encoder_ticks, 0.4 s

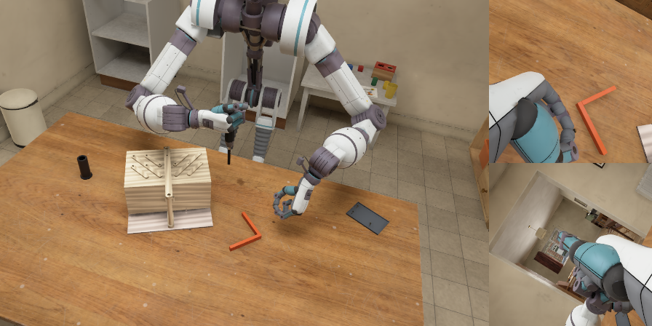R joints 56 24 -40 106 121 -52 31, 547 138 457, -72 69 10, 69 72 4, 0, tips 85 117 99, 32 46 77, 7 44 71. L joints 21 48 -10 111 60 -69 73, 600 286 102, -6 -76 -65, -75 -40 53, 0, tips 24 -50 133, 28 -65 135, 8 -55 83. Torso joints 516. Base. Camera 1587 381 1150, -74 -17 -65, -29 95 8
2682,2319,1595,3252,3429,1460,2403,0,85,117,99,32,46,77,7,44,71,2288,2599,1929,3316,2731,1265,2881,0,24,-50,133,28,-65,135,8,-55,83,516,0,0,2048

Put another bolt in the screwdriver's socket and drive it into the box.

2755,2190,1533,3128,3430,1399,2376,0,84,118,99,32,48,74,7,47,69,2248,2562,2007,3265,2923,1367,2715,0,25,-52,131,29,-62,134,8,-55,83,516,0,0,2048
